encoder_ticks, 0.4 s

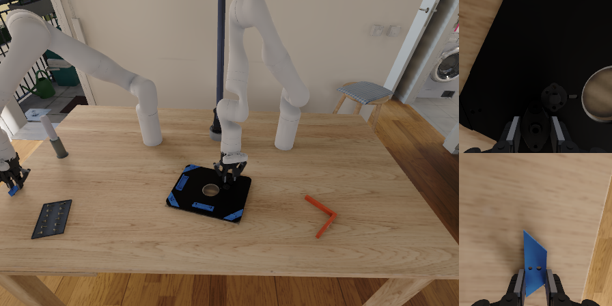R joints -40 48 17 92 -15 33 72, 397 -784 29, 3 -17 -98, 15 -97 18, 21. L joints 67 38 32 117 -35 35 -26, 340 54 46, 0 0 -100, 26 -97 0, 32. Camera 1072 28 783, -77 2 -64, 0 100 4
1590,2596,2247,3097,1879,2421,2867,21,2809,2482,2411,3377,1654,2445,1752,32

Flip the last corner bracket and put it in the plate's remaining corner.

1590,2596,2247,3097,1879,2421,2867,0,2807,2482,2409,3379,1653,2443,1755,47
